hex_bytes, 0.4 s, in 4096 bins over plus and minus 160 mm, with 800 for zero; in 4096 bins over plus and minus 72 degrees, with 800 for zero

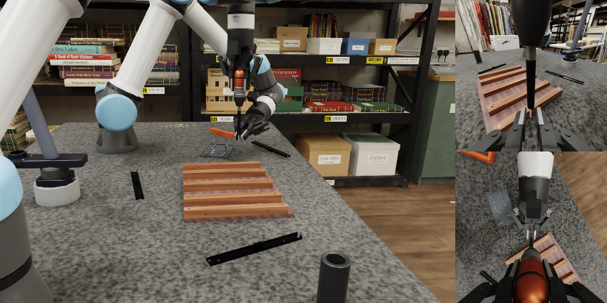R 37 120 1060, 0 100 -1, 89 0 -45, 35. L 49 280 1081, -46 35 -82, -87 0 49, 15. Camera 379, 0 30 95, 100 -1 0

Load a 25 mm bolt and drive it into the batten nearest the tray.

800800800800800800B5C7F681D6EF7F97DD7C0D30
